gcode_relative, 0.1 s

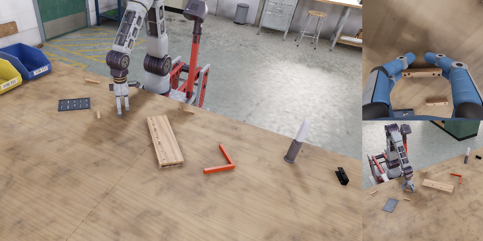R 679 11 21, -4 4 -100, 79 61 -1, 16, tips 18 -21 145, 18 11 144, -18 46 147, -18 -48 147. Base. Camera 1561 660 764, -75 -29 -59, -42 90 9

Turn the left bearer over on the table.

G91 G1 X0.4 Y-1.0 Z2.1 A3.6 B2.4 C-1.0 S15.8
